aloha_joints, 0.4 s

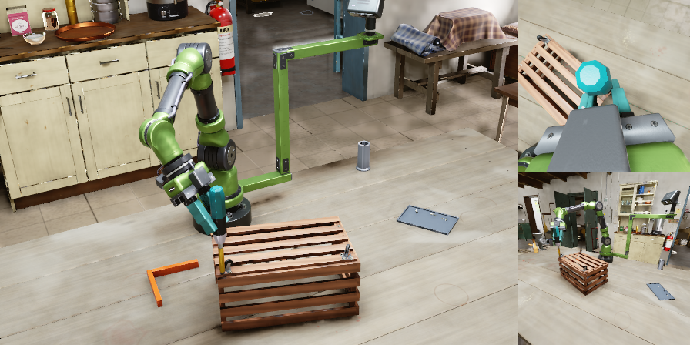R joints 45 12 9 95 17 74 -104, 427 -170 276, 51 32 -79, 53 -85 0, 29. Camera 1514 -548 981, -81 36 -46, 42 90 -4
[0.786, 0.207, 0.155, 1.664, 0.292, 1.289, -1.812, 0.31]

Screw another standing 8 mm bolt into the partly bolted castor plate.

[0.789, 0.214, 0.154, 1.665, 0.298, 1.286, -1.820, 0.00]
